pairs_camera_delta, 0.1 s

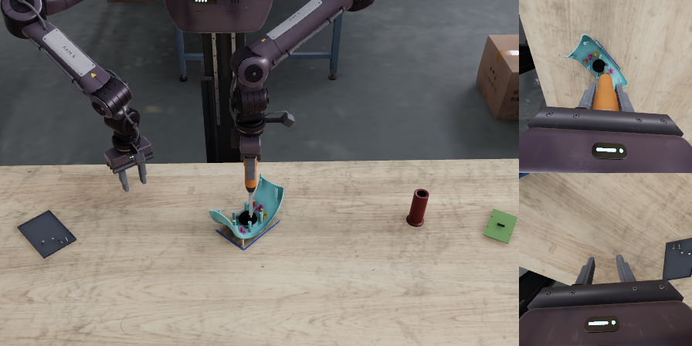R -332 25 1568, 0 75 66, -81 39 -44, 40. L -22 -9 1450, -1 75 66, 1 66 -75, 35. Base. Camera 1176, 0 -75 -66

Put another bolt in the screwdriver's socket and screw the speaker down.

R: position x=+0 y=+0 z=+0 | L: position x=+0 y=+1 z=+1 grip=-35 | base forward=+0 left=+0 turn_left=+0.0
